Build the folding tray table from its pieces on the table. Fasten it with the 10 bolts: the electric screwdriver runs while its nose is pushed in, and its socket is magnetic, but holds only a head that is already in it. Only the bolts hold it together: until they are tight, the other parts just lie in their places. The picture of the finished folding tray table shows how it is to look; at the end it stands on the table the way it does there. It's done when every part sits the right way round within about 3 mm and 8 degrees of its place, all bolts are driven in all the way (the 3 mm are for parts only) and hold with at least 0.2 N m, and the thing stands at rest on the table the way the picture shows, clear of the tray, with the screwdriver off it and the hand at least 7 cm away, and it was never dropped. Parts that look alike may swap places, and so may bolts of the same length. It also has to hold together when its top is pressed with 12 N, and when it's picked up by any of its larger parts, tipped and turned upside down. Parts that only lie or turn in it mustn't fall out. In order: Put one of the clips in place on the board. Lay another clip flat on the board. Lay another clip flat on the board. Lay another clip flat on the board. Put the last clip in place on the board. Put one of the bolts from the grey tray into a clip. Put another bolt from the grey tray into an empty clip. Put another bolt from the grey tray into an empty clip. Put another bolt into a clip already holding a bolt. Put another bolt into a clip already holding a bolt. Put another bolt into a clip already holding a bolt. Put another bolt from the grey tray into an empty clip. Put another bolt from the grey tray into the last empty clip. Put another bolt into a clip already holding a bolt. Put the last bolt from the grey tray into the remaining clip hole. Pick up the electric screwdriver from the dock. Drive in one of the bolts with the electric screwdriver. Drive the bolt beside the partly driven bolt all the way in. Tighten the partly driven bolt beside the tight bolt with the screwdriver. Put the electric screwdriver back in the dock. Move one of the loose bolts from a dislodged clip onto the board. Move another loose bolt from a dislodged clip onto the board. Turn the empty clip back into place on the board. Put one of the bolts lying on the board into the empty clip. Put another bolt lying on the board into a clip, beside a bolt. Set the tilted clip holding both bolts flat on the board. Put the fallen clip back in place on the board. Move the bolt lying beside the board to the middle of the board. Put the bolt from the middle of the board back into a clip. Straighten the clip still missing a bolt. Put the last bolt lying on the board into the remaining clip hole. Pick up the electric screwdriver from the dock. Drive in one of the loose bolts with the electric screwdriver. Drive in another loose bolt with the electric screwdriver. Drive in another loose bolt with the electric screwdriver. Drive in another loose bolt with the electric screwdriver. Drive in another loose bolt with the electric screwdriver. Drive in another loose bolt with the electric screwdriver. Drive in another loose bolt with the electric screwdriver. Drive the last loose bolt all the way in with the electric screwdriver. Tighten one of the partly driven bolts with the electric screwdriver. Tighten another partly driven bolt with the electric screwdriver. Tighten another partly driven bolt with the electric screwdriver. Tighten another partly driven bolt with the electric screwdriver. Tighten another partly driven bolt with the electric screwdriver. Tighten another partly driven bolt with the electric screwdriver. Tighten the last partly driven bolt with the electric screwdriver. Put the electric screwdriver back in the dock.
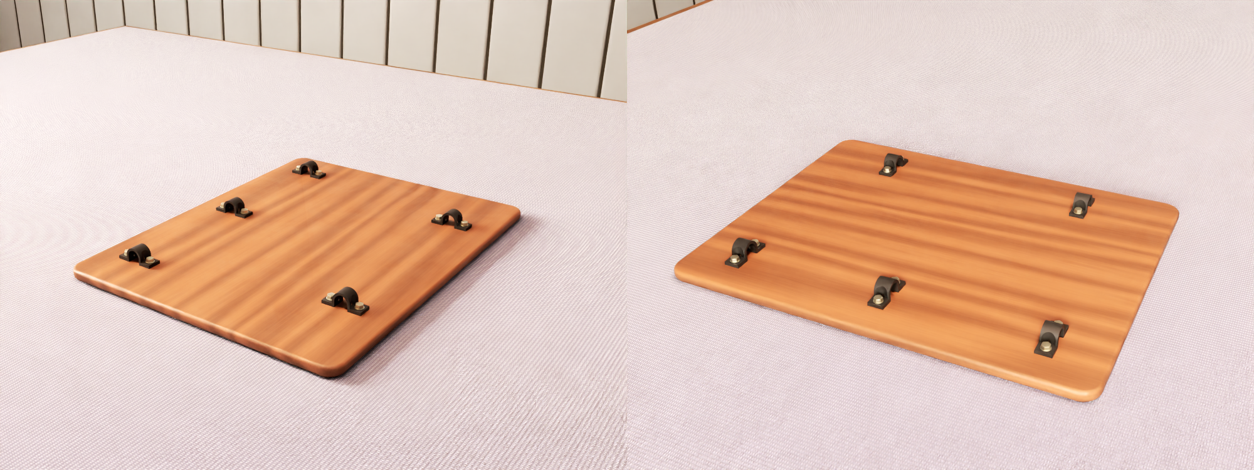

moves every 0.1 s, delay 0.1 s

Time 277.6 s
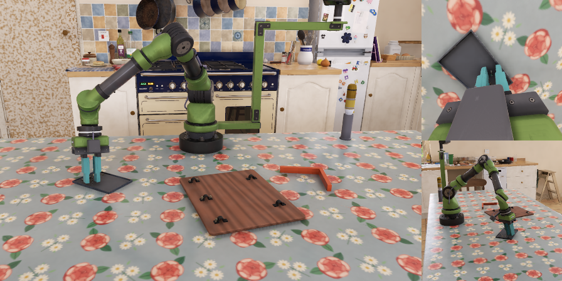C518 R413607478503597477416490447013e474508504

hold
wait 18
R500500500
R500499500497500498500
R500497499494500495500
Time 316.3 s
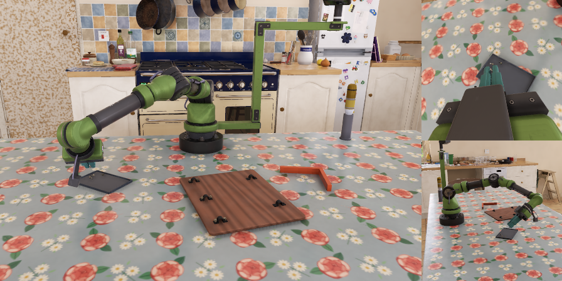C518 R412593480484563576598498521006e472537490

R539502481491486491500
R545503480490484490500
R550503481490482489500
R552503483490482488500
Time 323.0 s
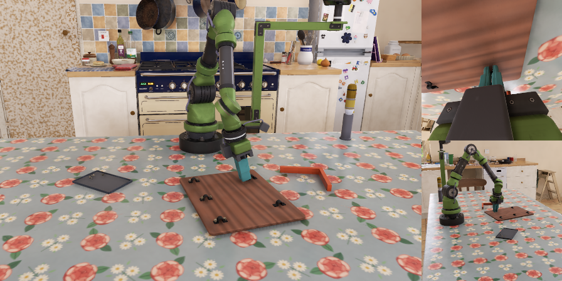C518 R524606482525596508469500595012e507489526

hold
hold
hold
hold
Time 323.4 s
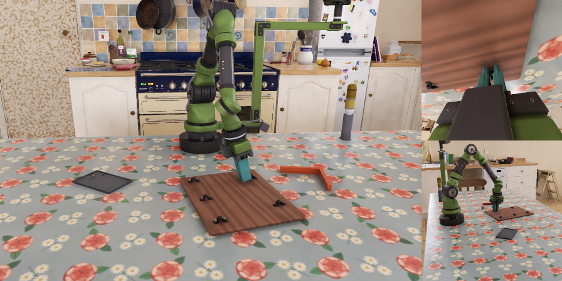C518 R524606482525596508469500595012e507489526

hold
hold
hold
hold
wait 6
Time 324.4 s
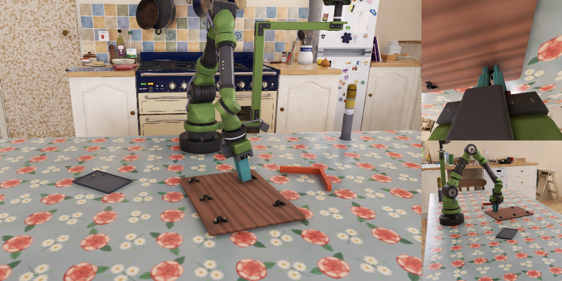C518 R524606482525596508469500595012e507489526

hold
hold
hold
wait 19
R500498500
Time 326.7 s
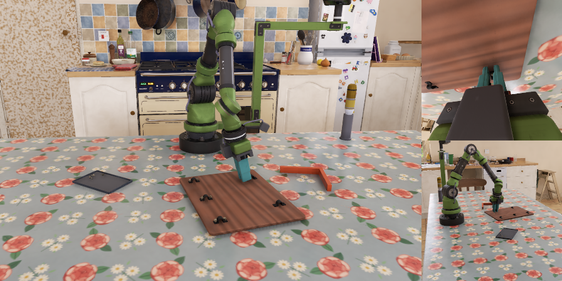C518 R524606482525596508469500595012e507489526

R499494500
R499487500
R499478499
R496476500501501499500
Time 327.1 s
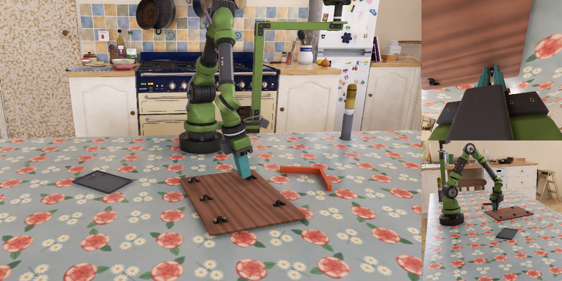C518 R524602482525596508469500595012e506488527

R490482500501503497500
R480490500502506496500
R469496500503509494500
R458500500503511492500
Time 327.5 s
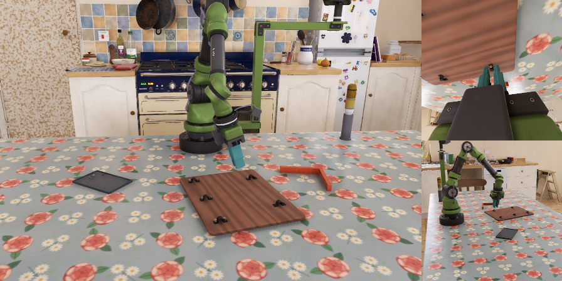C518 R516595482532595508477499597012e500485532

R450501501503513492500
R447500502503515493500
R446500503502516495500
R446501503501516497500
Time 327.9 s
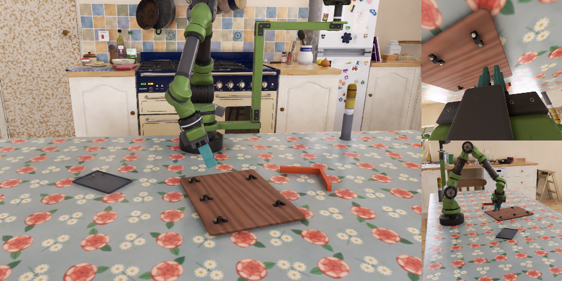C518 R494595483543590503498497600012e491485529

R446501502501516499500
R446501502501515502500
R445500501502515504500
R444500502503515506500
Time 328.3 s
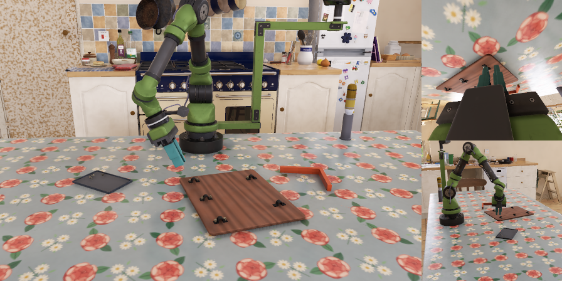C518 R471595484541591495521496598012e484487527

R443500504504515507500
R443500506505514509500
R442500507506513510500
R442500507507512511500
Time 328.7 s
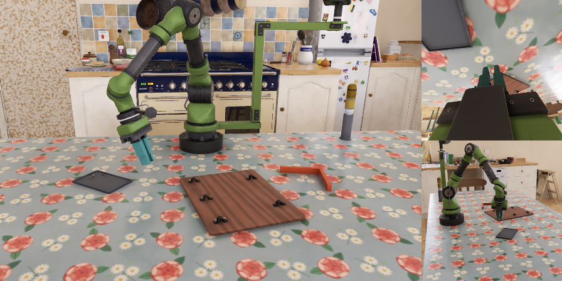C518 R446595487529595494542492591012e478490523

R442500509508512511500
R444500511509511510500
R448500512510510510500
R457502511509508509500
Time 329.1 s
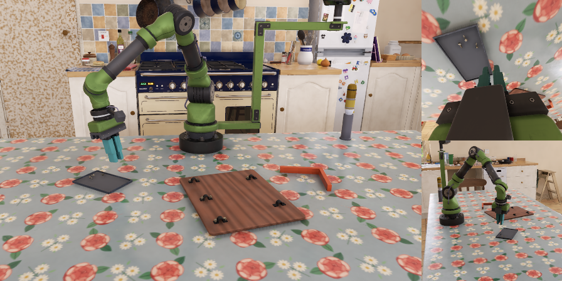C518 R423595492515599504557488581012e473495517

R468504508507505506500
R479509505504503504500
R490518503502502503500
R497522501
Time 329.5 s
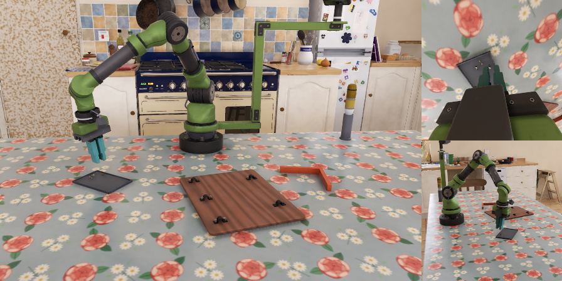C518 R413598495509599510563486577012e470500513

R500517500
R500510500500500500500
hold
hold
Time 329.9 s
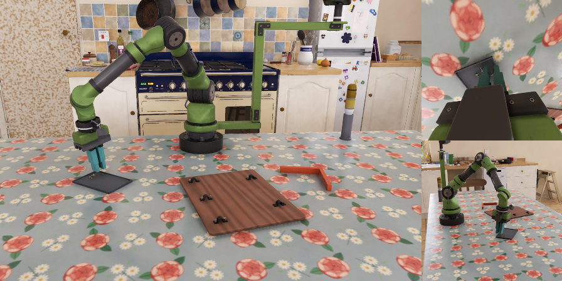C518 R413604495509599511563486576012e468503510

hold
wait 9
R501501499
R502503497
R503504496
